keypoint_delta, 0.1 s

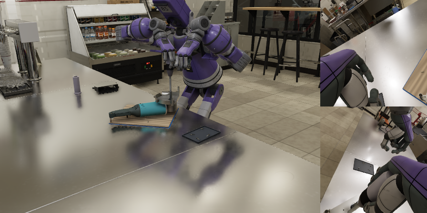R 42 321 1479, 4 100 -4, 34 -6 -94, 29, tips 15 23 124, 24 67 125, 7 67 125, -10 43 55. L 98 311 1304, 0 100 1, 63 0 77, 7, tips 17 -31 107, 18 -63 108, 6 -43 74, -10 -40 66. Base. Camera 572, -1 34 94, 100 2 0

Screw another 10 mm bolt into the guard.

R499501501506499486496501515t503530490i498483494m499486494 L500500500503499504498499497t500500500i500501500m500500500r500500500 B500500500
